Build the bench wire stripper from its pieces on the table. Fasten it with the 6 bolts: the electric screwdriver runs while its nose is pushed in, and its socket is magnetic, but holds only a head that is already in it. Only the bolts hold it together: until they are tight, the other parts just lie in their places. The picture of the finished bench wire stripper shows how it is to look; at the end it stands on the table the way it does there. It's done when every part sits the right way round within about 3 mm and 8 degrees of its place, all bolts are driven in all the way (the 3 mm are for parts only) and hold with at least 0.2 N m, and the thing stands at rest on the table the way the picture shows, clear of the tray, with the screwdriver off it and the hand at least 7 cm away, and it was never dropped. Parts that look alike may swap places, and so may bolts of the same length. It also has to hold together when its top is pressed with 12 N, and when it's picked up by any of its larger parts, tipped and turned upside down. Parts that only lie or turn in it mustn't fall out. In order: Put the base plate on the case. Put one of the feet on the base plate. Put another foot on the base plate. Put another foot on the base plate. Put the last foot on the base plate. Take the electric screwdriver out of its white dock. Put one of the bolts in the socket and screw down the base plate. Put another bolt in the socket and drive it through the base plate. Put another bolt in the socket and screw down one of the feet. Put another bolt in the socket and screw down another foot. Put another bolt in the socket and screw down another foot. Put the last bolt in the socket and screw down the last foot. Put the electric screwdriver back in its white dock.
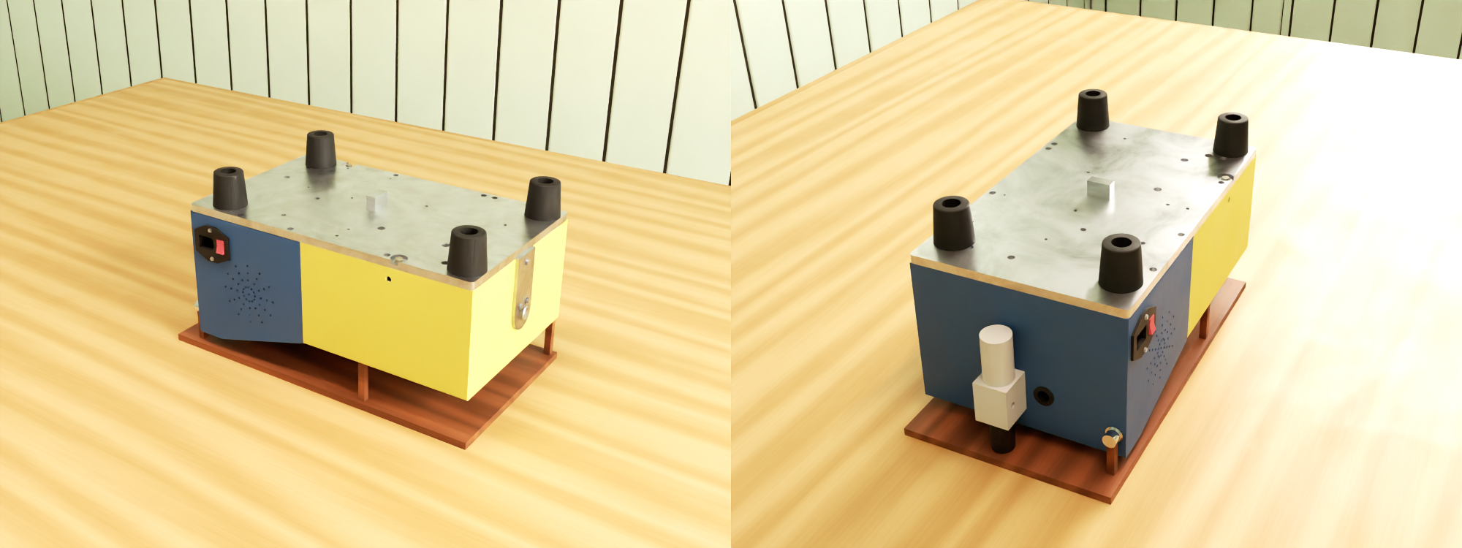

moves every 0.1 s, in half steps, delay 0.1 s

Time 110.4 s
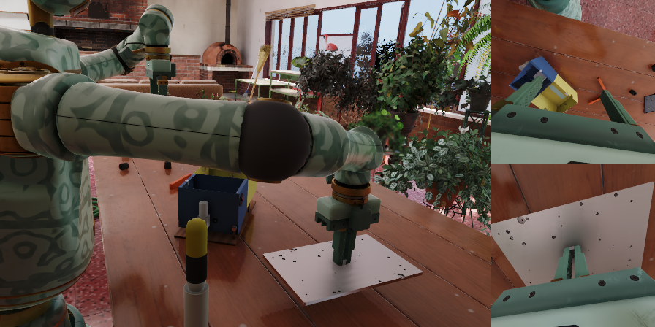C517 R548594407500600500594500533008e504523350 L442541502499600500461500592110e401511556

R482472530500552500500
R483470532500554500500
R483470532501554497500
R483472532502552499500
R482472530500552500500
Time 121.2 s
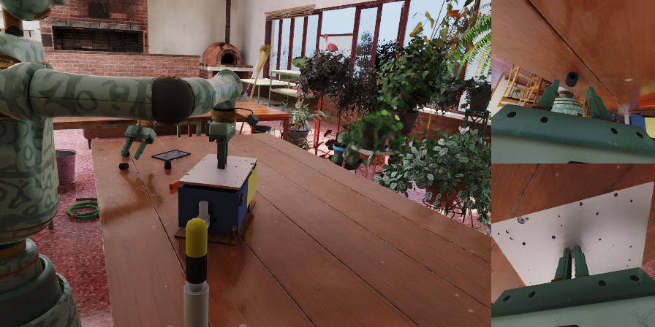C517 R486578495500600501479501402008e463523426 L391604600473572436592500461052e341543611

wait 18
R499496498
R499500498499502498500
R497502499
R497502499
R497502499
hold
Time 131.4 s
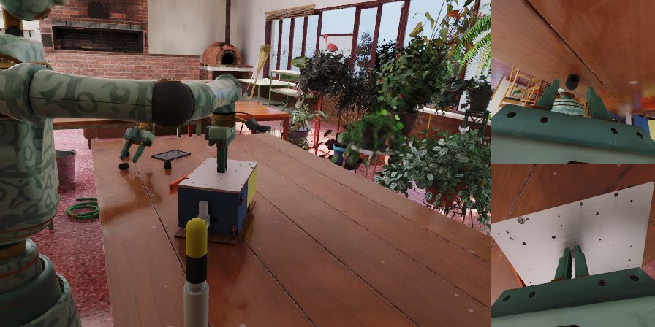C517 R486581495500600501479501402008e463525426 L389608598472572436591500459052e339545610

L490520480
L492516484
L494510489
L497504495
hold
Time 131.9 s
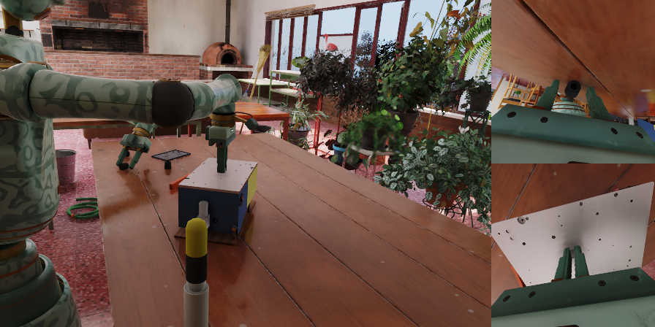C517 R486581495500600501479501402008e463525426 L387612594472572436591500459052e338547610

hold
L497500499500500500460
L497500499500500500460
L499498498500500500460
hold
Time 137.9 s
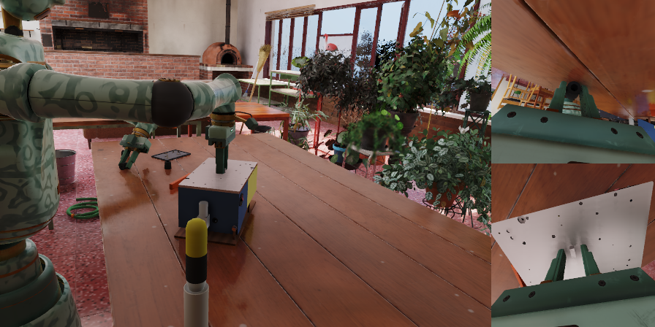C517 R486580495500600501479501402030e463525426 L387612593472572436591500459026e338547610

L498498501
R499492498 L498490501
R499482498 L499482498
R495468496500498500500 L506468495500502496500
R487460489500494500500 L515458490498504492500
R475458474500484500500 L530452480496508484500
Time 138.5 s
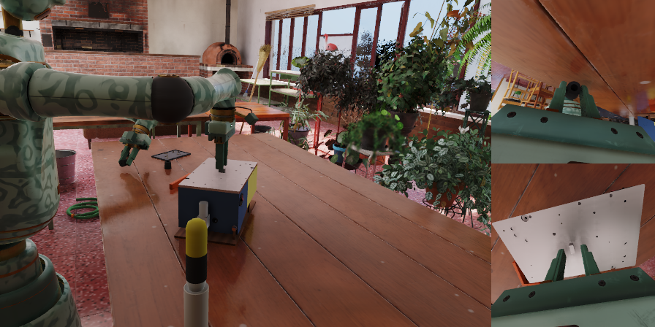C517 R485576495500600501480501402030e463523426 L388608593473572437591498458026e337545610

R463462458500476500500 L544452468495512478500
R447472442500466500500 L562452459495518469500
R435482430500458500500 L574456452496520462500
R427488425500454500500 L582460449497520459500
R427488428499454503500 L581460447497520459500
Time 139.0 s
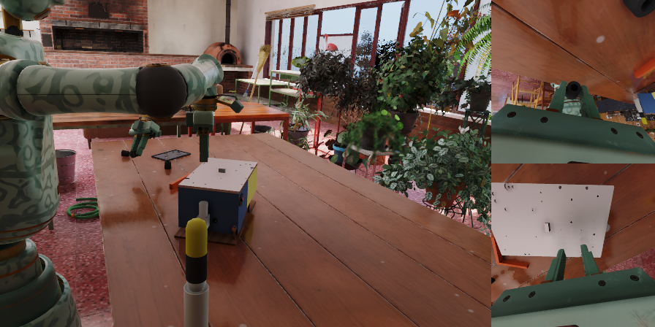C517 R473569481501600501508501400030e462518411 L403596584483576437581475447026e340544610

R433490436499460503500 L581462447497522459500
R445492445499466503500 L583462448499524458500
R461496459498476501500 L584466445499524458500
R475498474498484501500 L585468447500522457500
R487500489 L583470448503522458500
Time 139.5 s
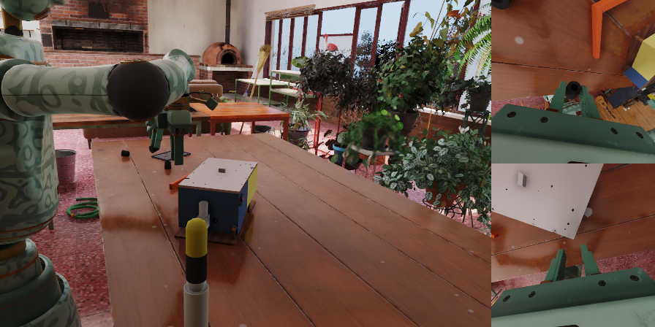C517 R459567467501600501537501407030e457516395 L425587570498579438553448433026e352547608

L584470450503522458500
L583470448505524457500
L583472448507524456500
L585472447507524456500
L587476446507522458500
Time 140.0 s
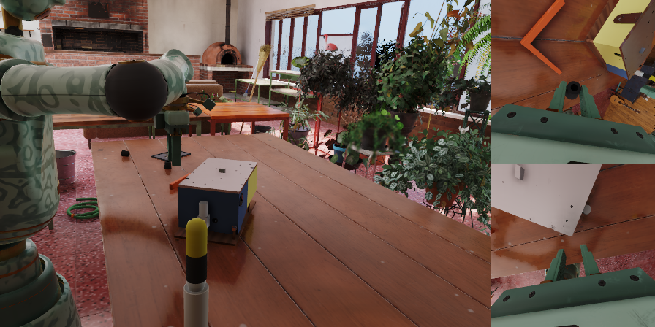C517 R458567467500600501539501408030e457516394 L447579556515579440515438423026e367549603

L587478446509522457500
L585478447512522458500
L585478447514522457500
L588480448514522457500
L589482445514522457500
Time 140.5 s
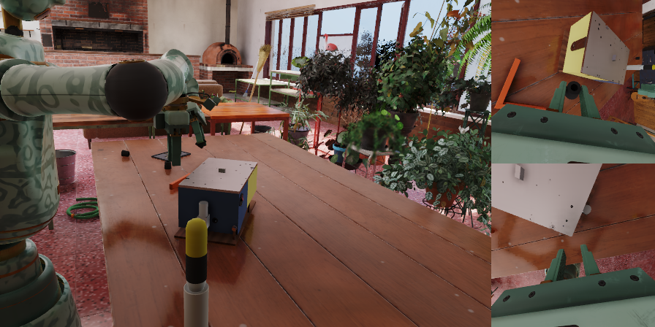C517 R458567467500600501539501408030e457516394 L469573542532576443475448418026e383549593

L589484445516522458500
L589486445518522457500e555498440
R499498498 L590486447519520459500
L586490449519520459500
L581496451520518460500
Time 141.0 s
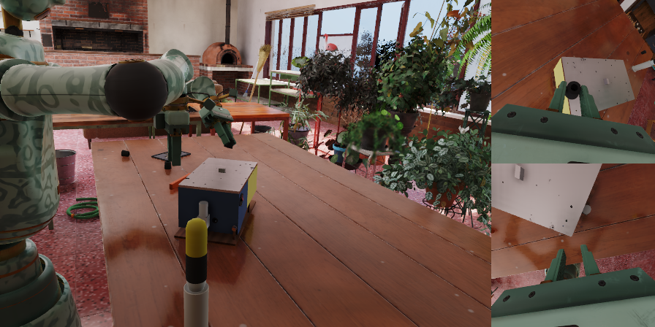C517 R459567466500600501539501408030e457516394 L493569528547569445444475421026e398547579

L567506461517514467500
L550518470514510475500
L529530483510506484500
L516534492
L506530499503500496500
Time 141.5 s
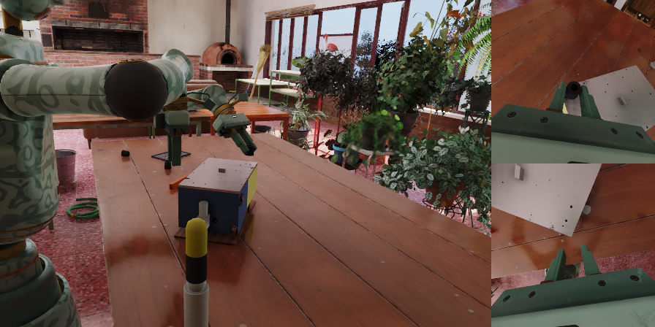C517 R459567466500600501539501408030e456516394 L507573519556564448432499426026e406546565

L501520502
hold
L498502501
hold
hold
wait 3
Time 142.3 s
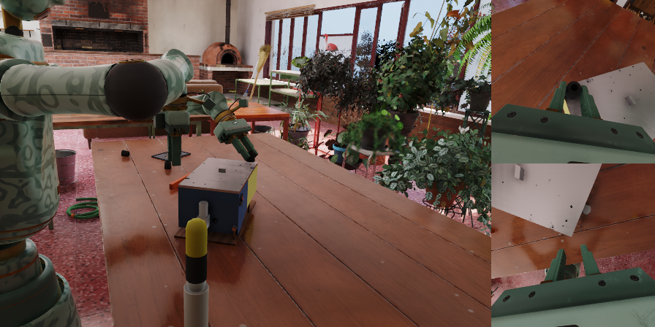C517 R459567466500600501539501408030e456516394 L507577519557564448432500426026e406548564

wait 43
L500500500
L502502499
L502504499
L503504501
L503506501
L500506500
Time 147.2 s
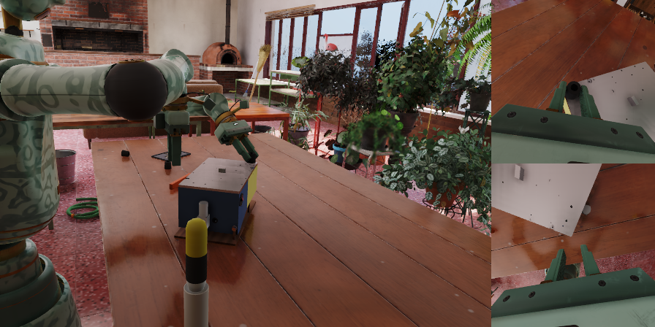C517 R459567466500600501539501408030e456516394 L508578519557564448432500426026e406548563

hold
L497504499
L498498501
hold
hold
L499498498
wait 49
L498500501500500500516
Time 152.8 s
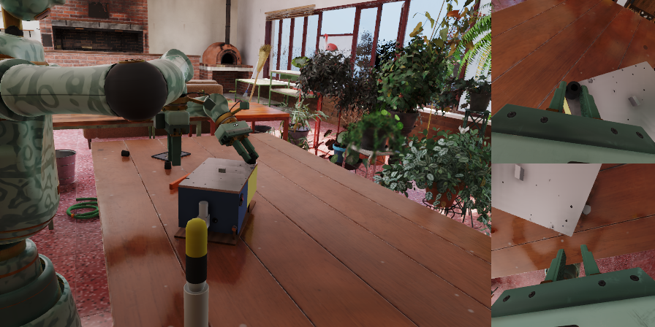C517 R459567466500600501539501408030e456516394 L508578519557564448432500426026e406548563

hold
hold
L499498498
L499494498
L499486498
L496476502
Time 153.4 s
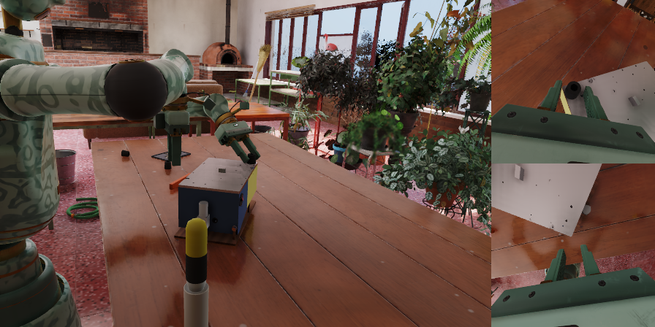C517 R459567466500600501539501408030e456516394 L508578519557564448432500426042e406548563

L492466506501500502500
L483466515501500506510
L470474529503498510500
L453488544504496516500
L437504562506496524500
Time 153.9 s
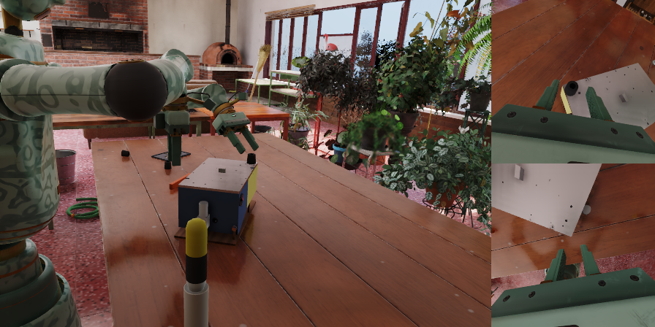C517 R459567466500600501539501408030e456516394 L505571522555567449433499426052e405545568

L426516570508496528500
L421520573508496528500
L419522574508496529500
L420522575508494529500
L420524575508494529500
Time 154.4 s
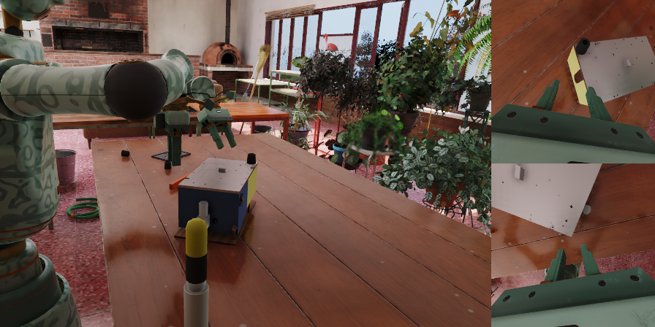C517 R459567466500600501539501408030e456516394 L486575540540580456438489422052e396542584

L420524575508494529500
L420524575508494529500
L420522575510494528500e458490537
L420522575510494528500
L420522575510494528500
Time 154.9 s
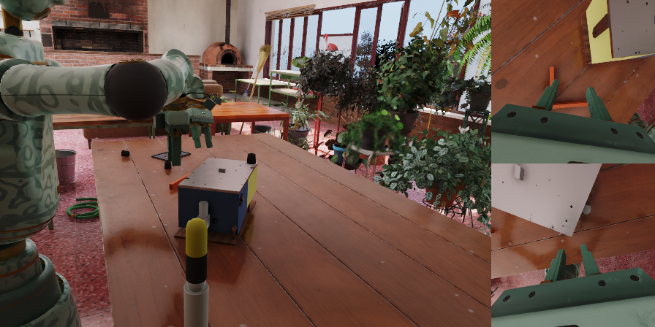C517 R459567466500600501539501408030e456516394 L466581560522591465447481418052e384539596

L420520575512492528500
L420518575512492528500
L420518575512492528500
L420518575512494528500
L420520575514494527500
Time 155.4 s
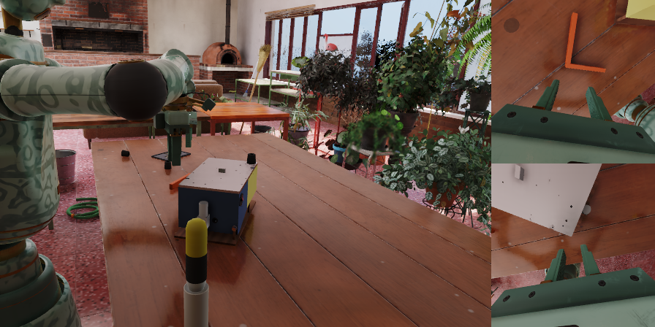C517 R459567466500600501539501408030e456516394 L443587581499597476459478412052e371534605

L421520577514492527500
L418520576514492527500
L418520576516492526500
L420518575516492526500
L419518578516492526500
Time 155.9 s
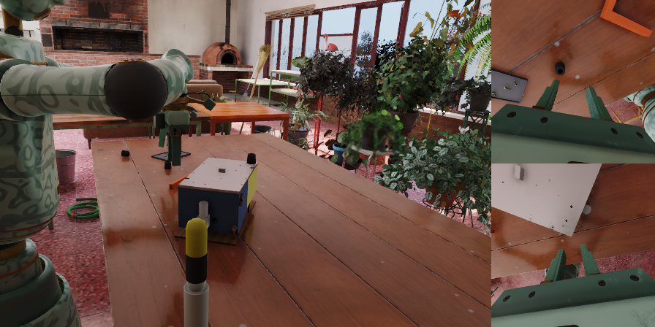C517 R459567466500600501539501408030e456516394 L424592599480597486469480407052e363531609

L419518578516494526500
L419516578517494525500
L419516578517492525500
L419516578517492525500
L421518577517494525500
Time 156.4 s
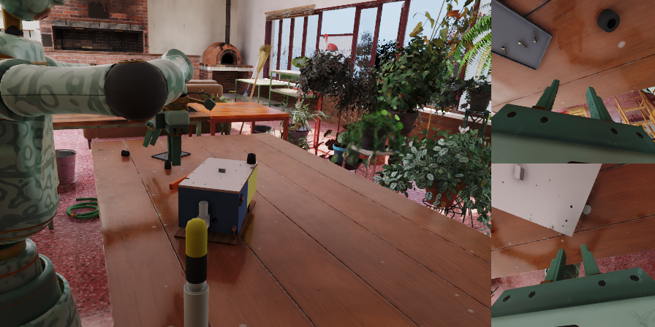C517 R458567466500600501539501408030e456516394 L404596619460592497479488403052e356528611

L425518573518494522500
L431518563516496519500
L443518550512496514500
L459518535507498510500
L473514518505500506500
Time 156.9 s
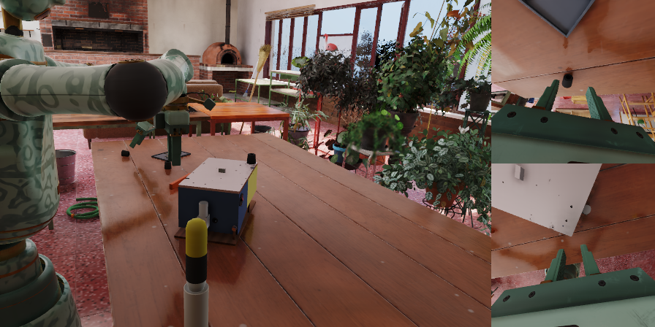C517 R458567466500600501539501408030e456516394 L384602637444582507486498401052e352529612

L486508507
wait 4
L499500498
hold
hold
hold
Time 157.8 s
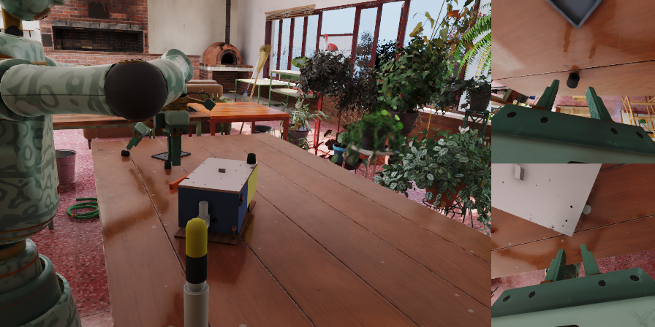C517 R458567466500600501539501408030e457516394 L382604638442581508486500401052e351530612

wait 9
L497502499
L494506501
L489512501
L485518501
L480524501
L479526502
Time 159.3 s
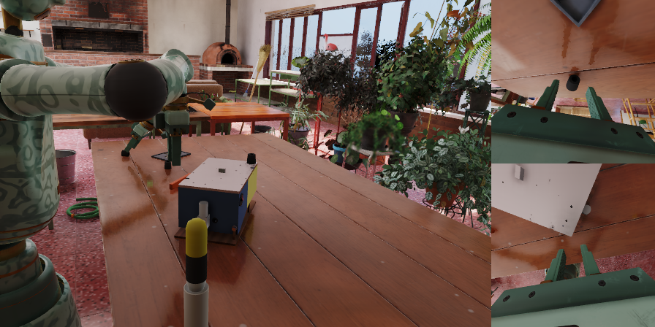C517 R458567466500600501539501408030e456516394 L379607638442581508486500401052e350531612

L480524501
L483520502
L488516502
L491510500
hold
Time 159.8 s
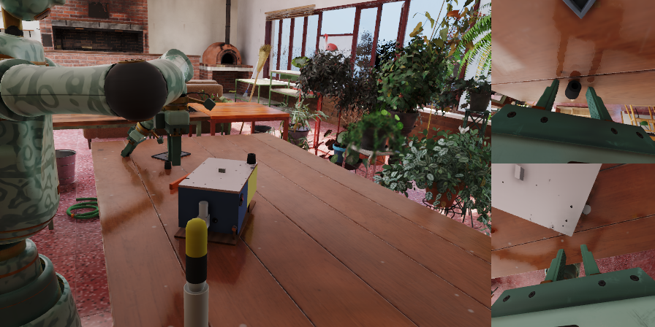C517 R458567466500600501539501408030e456516394 L375613639442581508486500401052e348533612

hold
hold
L500500500500500500460
L498500501500500500460
L500500500500500500469
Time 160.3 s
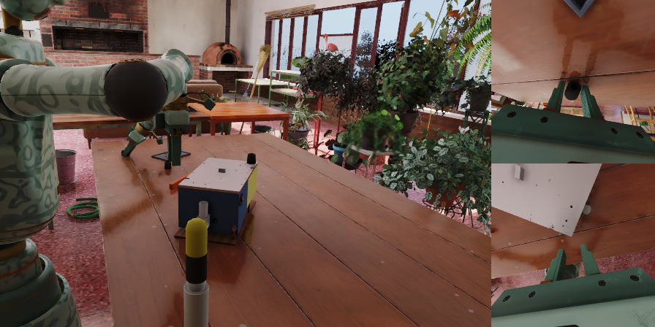C517 R458567466500600501539501408030e456516394 L375613639442581508486500401026e348533612

hold
L499498498
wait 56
L500498500
L500492500
L500484500
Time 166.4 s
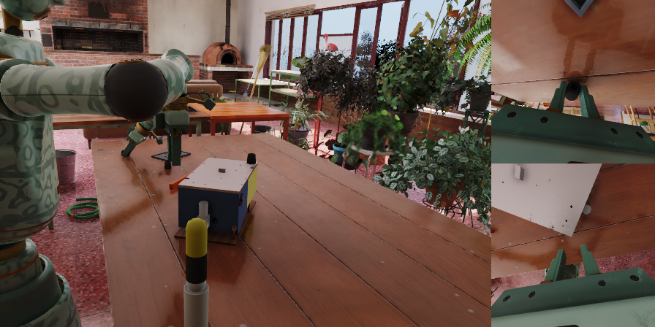C517 R458567466500600501539501408030e457516394 L375613639442581508486500401026e347533612

L503472494499500498500
L511462486495502496500
L525458469491502491500
L539460453488504486500
L555466437484504479500
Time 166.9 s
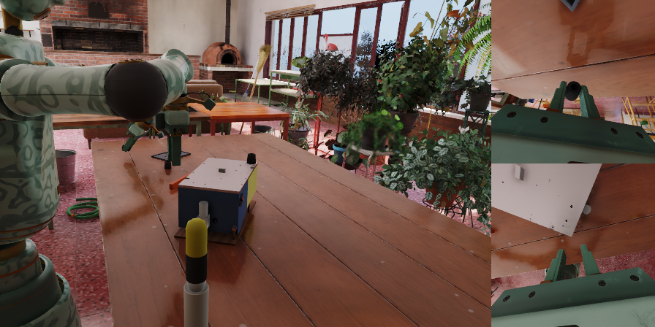C517 R458567466500600501539501408030e457516394 L378606636445583506485498401026e345530613

L566474428480506474500
L571478420479506473500
L572480418479508473500
L572478418478508471500
L572476418478506471500
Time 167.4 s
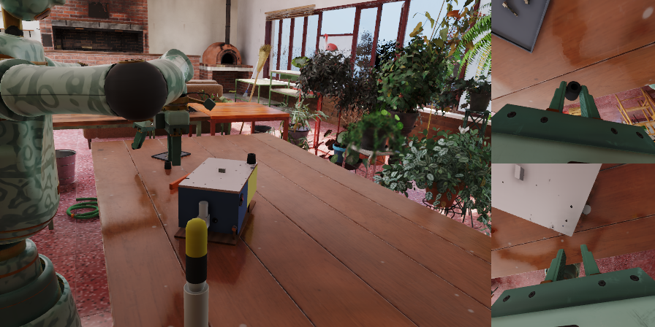C517 R458567466500600501539501408030e456516394 L394599617464593495477486404026e345528613

L572476418480506470500
L575476418482508469500
L575476418482508469500
L575476418482508469500
L574476417481508467500
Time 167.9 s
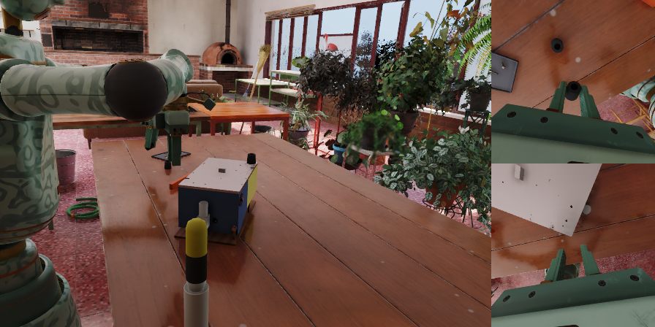C517 R458567466500600501539501408030e456516394 L414592596489598481465478409026e348530613

L574474417483508466500
L573474415483508468500
L574474417483506468500
L573474419484506465500
L573472419484506465500
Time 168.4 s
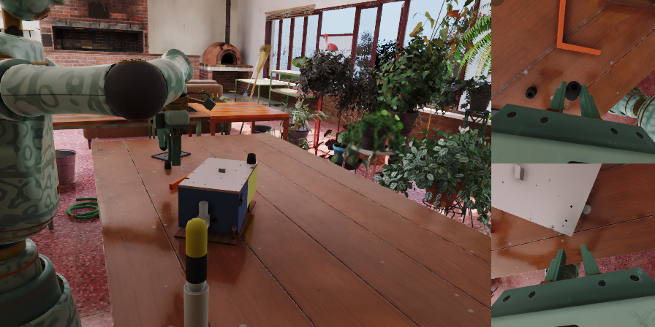C517 R458567466500600501539501408030e456516394 L433586575514593467453477415026e355534611

L574470417484508465500
L576470416485508467500
L576470416487506466500
L574470417487504466500
L572470418488504463500
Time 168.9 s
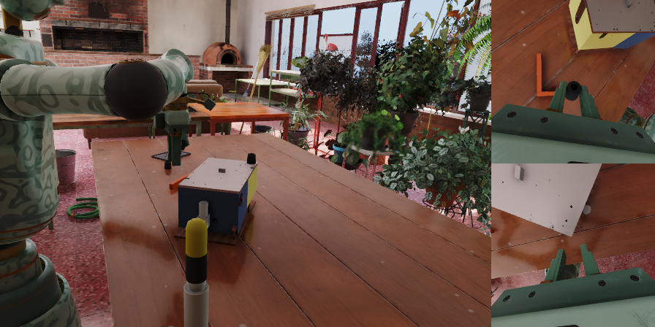C517 R459567466500600501539501408030e456516394 L452578554537581454441482421026e365541606

L571472420488504463500
L571472420489504465500
L569474424490504467500
L558486434492502471500
L545500447492502475500
